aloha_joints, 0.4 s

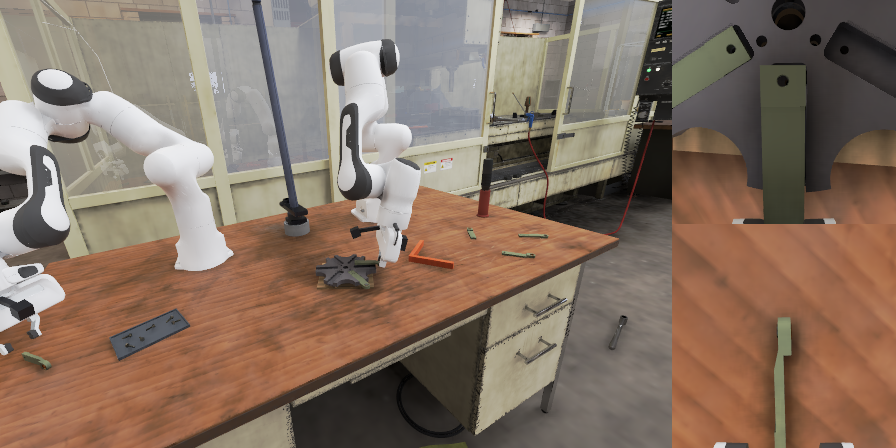R joints 55 -50 -119 134 -53 36 -66, 355 -746 59, 20 17 -97, 66 -75 0, 34. L joints 54 25 -18 135 59 26 44, 466 83 46, -6 -26 -96, -87 48 -7, 18. Camera 1143 -393 473, -84 42 -35, 47 88 -6
[0.942, 0.443, -0.312, 2.359, 1.028, 0.446, 0.766, 0.22, 0.959, -0.867, -2.078, 2.339, -0.922, 0.634, -1.145, 0.42]

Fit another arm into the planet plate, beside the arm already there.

[0.934, 0.457, -0.301, 2.353, 1.044, 0.441, 0.751, 0.00, 0.959, -0.866, -2.079, 2.340, -0.923, 0.634, -1.145, 0.42]
